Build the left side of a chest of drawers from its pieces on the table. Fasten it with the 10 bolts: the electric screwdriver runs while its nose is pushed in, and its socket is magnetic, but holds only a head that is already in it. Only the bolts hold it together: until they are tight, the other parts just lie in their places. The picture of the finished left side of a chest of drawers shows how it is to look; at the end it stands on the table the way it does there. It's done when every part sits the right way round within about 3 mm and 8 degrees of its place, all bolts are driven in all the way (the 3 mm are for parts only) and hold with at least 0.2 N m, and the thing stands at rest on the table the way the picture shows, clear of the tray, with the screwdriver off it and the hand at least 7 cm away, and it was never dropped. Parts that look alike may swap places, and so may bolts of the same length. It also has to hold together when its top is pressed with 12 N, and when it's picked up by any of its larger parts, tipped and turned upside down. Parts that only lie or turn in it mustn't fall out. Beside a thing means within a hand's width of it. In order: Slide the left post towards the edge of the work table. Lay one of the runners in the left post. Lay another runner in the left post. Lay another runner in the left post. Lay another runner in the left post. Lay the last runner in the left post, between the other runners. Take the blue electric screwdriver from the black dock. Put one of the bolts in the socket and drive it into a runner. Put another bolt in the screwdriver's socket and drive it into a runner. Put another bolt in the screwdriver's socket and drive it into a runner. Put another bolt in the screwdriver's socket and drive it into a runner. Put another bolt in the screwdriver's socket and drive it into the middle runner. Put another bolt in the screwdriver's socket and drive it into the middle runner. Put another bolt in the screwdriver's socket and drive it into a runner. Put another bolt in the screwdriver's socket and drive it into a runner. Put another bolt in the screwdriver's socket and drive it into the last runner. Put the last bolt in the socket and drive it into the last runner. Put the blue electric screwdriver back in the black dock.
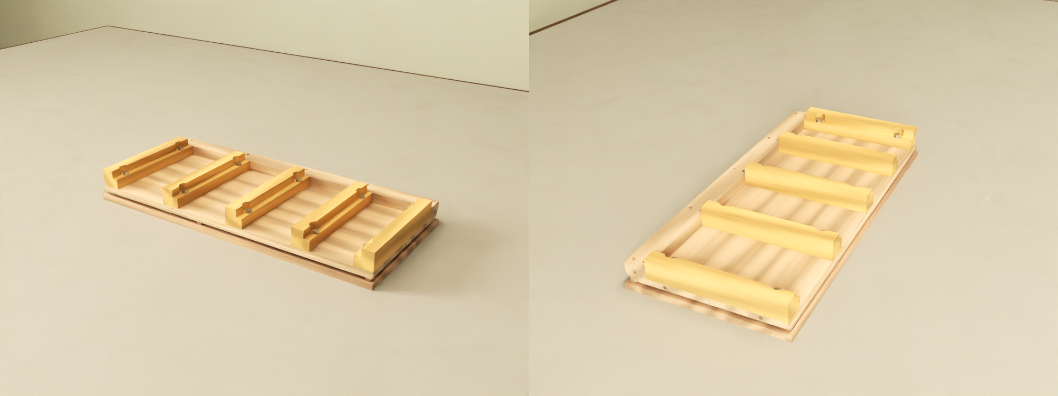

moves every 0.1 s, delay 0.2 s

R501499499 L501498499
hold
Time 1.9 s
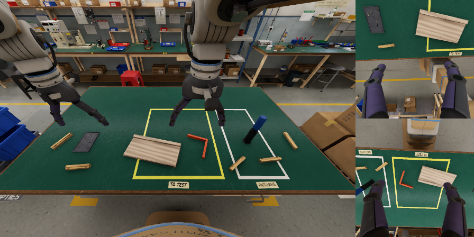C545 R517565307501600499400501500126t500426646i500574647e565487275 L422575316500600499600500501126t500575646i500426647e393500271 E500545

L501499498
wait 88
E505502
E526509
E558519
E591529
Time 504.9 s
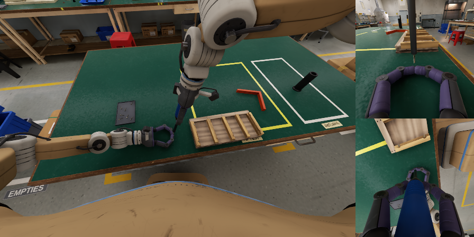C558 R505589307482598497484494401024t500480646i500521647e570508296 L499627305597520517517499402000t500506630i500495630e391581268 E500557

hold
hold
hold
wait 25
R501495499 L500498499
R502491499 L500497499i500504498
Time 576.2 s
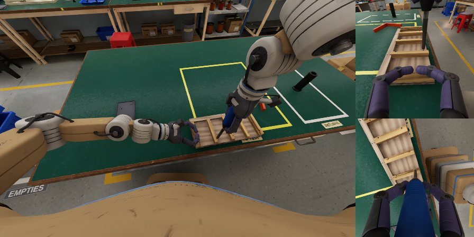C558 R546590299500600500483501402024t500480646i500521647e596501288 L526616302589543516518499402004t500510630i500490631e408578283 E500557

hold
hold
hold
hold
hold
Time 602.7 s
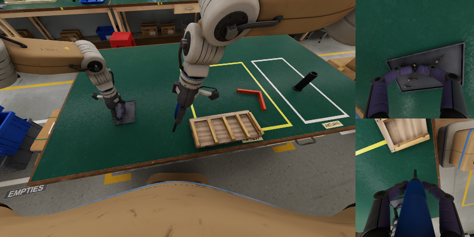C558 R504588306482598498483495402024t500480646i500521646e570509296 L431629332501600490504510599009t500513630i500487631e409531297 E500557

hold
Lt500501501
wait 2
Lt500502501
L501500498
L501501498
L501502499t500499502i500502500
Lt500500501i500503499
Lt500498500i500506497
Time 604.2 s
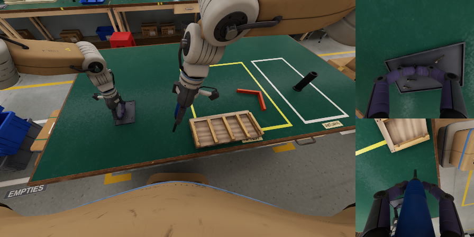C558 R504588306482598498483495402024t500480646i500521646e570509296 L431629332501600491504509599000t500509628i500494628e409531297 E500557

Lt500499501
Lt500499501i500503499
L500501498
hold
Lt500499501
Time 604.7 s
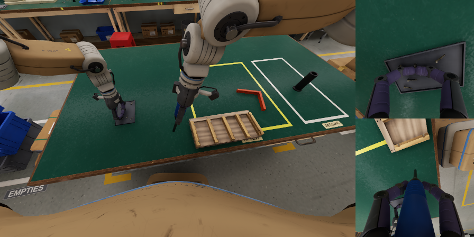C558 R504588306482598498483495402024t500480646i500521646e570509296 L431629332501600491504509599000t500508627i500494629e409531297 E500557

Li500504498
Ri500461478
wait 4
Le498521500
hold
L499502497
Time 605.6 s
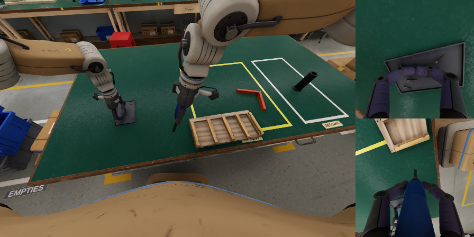C558 R504588306482598498483495402024t500480646i500521647e569509297 L431630333501600491504509599000t500508628i500494629e408535297 E500557

hold
L500499497
L500497497
L500495497
L500493498501500500500t500498500i500504498
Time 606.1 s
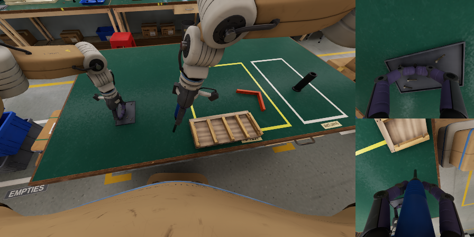C558 R504589306482598498483494402024t500480646i500521647e570510297 L431630332501600490504510599000t500508628i500494629e408537297 E500557

L500490498506500500500
L501490497509499500500
L501493497506493500500t500497499i500505497
L501497498502486500500
L501498499500478500500e502499501
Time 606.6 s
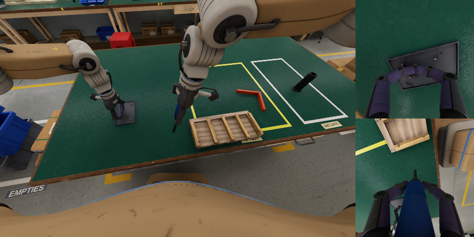C558 R504589306482598498483495402024t500480646i500521647e570510297 L431627332501600499500501600000t500508629i500494629e401535294 E500557

L501498499500472500500
L501498499500470500500e502501501
Re498496500 L501498499500470500500
L501499498500470500500e504498502
L501498499500469500500
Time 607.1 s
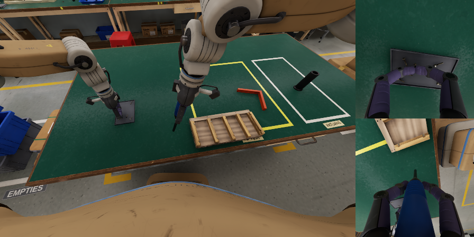C558 R504587306482598498483495402024t500480646i500521647e570508296 L431625331501600500453501588000t500508629i500494630e401533294 E500557

L501499498500469500500
L501498499500470500500e503501501
L501498499500470500500
L501499499500471500500e503500502
R501499498 L500500499500476501500i500505497
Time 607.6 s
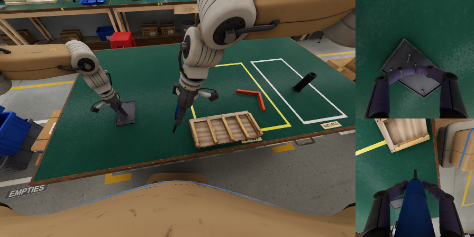C558 R504590307482598498483495402024t500480646i500521647e570510297 L432628332501600500412501548000t500508629i500494630e401536294 E500557

L500497499500484500500
L501496499500492500500
hold
L501499499
hold
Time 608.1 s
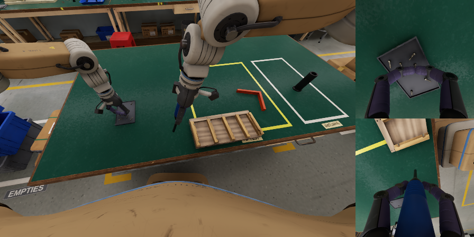C558 R504588306482598498483495402024t500480646i500521647e570509296 L432626332500600500403500524000t500508629i500494630e401534294 E500557

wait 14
Lt500497498
hold
hold
hold
hold
hold
hold
hold
Rt500527486
hold
hold
hold
hold
L502498498501498500500
R501497500 L504498497501496500500
L507498494500493500500e505495502
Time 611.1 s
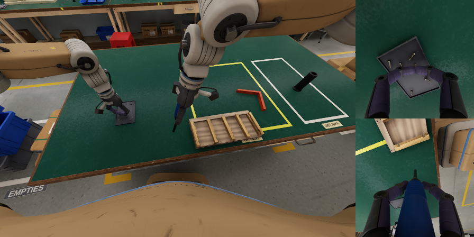C558 R504588306482598498483495402024t500480646i500521647e570509296 L432626332500600501403500523000t500508629i500494630e401534294 E500557

L509497492500489500500
R502498499 L512497491500486500500
L514499489500483500500
L514498489500483500500e506500503
R501497499e500503499 L514498489499483500500e508496504
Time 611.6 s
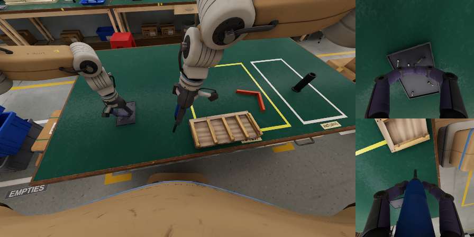C558 R504589307482598498483494402024t500480646i500521647e570510297 L437627328500600501400500501000t500508629i500494630e402535295 E500557

L514499489500482500500
L514499488500482500500
L514497490500483500500e508498503
L514498490499482500500e510495504
L514498490500482500500
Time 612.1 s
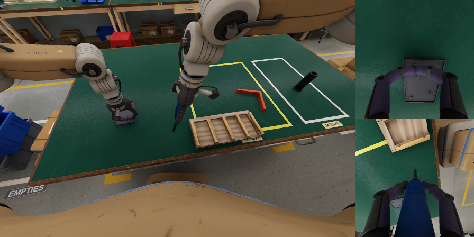C558 R504588307482598498483495402024t500480646i500521647e570509296 L445626323500600501405500468000t500508629i500494630e405533296 E500557

L514498489500483500500
L515496489500482500500
L514498488499482500500e509498503
Re499498501 L514498489500482500500e511494503
L513498489500483500500i500505498
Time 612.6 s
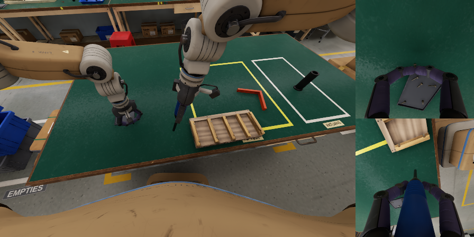C558 R504585306482598498483495402024t500480646i500521647e570507295 L452622317500600500422500438000t500508629i500494630e409529297 E500557

L514498489500483499500
L514501488500482500500
L514499489500482500500
L514498488500482500500
L514497488500482500500
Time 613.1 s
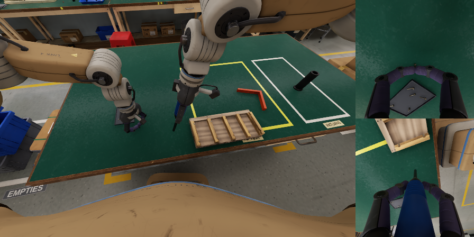C558 R504586306482598498483494402024t500480646i500521647e570507296 L459624312499600500446500416000t500508629i500494630e413532298 E500557

L513498489500483499500
L513499490500485497500
L513499492500487495500
L513498494501490491500
L513499495501493488500
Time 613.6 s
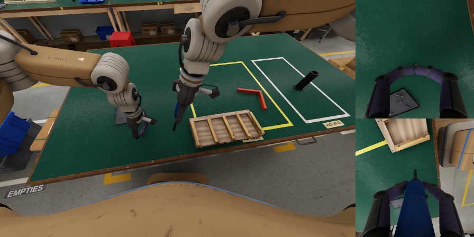C558 R504586306482598498483495402024t500480646i500521647e570507296 L466624308503600500474501403000t500508629i500494630e415534299 E500557

L511500496502494486500
L511500498502495485500
L511499499501496485500
L511499498501496484500
L511500498501496484500
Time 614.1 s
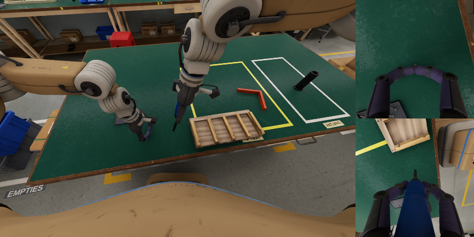C558 R504586306482598498483495402024t500480646i500521647e570508296 L474624307528596504486508401000t500508629i500494630e403541295 E500557

L511500498501496484500
L512500497501496484500
L512500497501496484500
L512500498500496484500
L512500498500496484500i500504497e486516482
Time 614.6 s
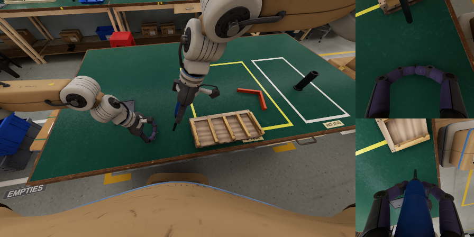C558 R504586307482598498483495402024t500480646i500521647e570508296 L480624306554584509497512401000t500508629i500494630e391551286 E500557

L513501498500496483500
L513501498500496483500
L512501497499497484500
L512500498499497484500
L512501498500497483500
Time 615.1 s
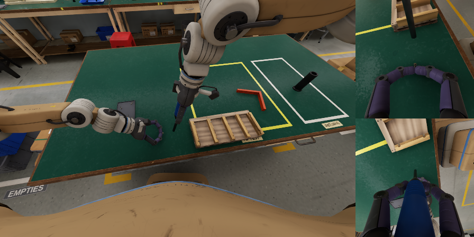C558 R504588307482598498483495402024t500480646i500521647e570508296 L487625306575565513508510401000t500508629i500494630e385561277 E500557

L512501498500497484500
L512501497499498484500
L513500498499498484500
L513500498499498484500
L513501497499498485500
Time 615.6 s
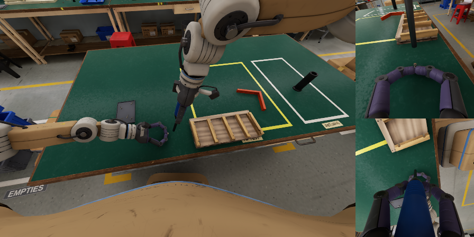C558 R504588307482598498483495402024t500480646i500521647e570508296 L494625306590540515515505401000t500508629i500494630e386572271 E500557

L511502498498499487500
L509501499499499490500
L507501499500499494500
L504501499500500497500
L502501499500500499500
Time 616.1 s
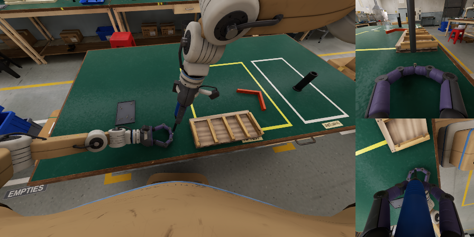C558 R504588307482598498483495402024t500480646i500521647e570508296 L499626305596521517517499401000t500507629i500494630e390581267 E500557

hold
hold
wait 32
R502501498
R503505497
R502509497
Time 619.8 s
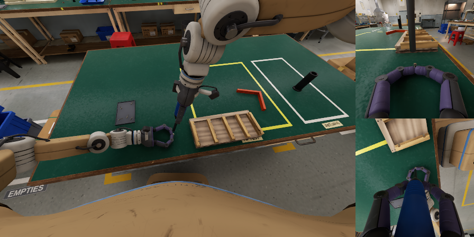C558 R504588307482598498483495402024t500480646i500521647e570509296 L499626305597520517517499401000t500507629i500494630e391581267 E500557

R501511498
R500508498 L501499499
R500503498 L501498499
R500501499
R501500499
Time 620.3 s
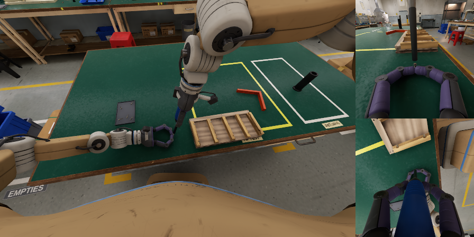C558 R505593306482598498483494402024t500480646i500521647e570512297 L499626305597520517517499401000t500507629i500494630e391581267 E500557

R501500499
hold
R500499499
R500499498
R500500498
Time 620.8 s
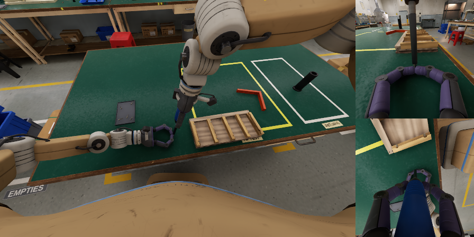C558 R504594306482598498483495402024t500480646i500521646e569512298 L499626305597520517517499401000t500507629i500494630e391581267 E500557

R501501498
R501501499
R500503499
R500504499
R500504498 Lt500498499
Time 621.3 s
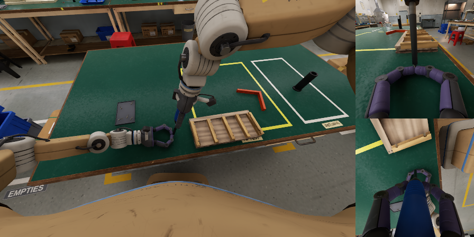C558 R504595306482598498483495402024t500480646i500521646e569513298 L499626305597520517517499401000t500507629i500494630e391581267 E500557

R500505498
R501505499
hold
R501502498
hold
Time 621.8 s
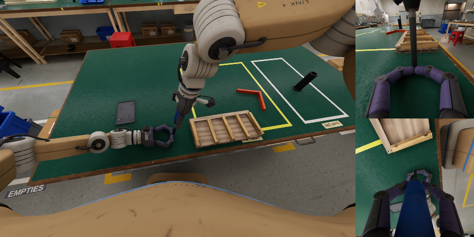C558 R504596306481598498483495402024t500480646i500521646e569514298 L499626305597520517517499401000t500507629i500494630e391581267 E500557

R501502498
R502499498
R503495498 L502499499
R503492499
R503490499 Li500505497
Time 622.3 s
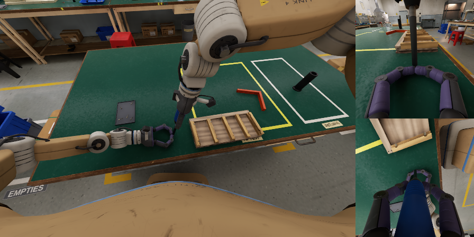C558 R504595306481598498483495402024t500480646i500521646e569513298 L499626305597520517517499401000t500507629i500494630e391581267 E500557

R502487499
R502486499
R501484500
R500486500 L501499499i500503499
R500492499 Lt500498500
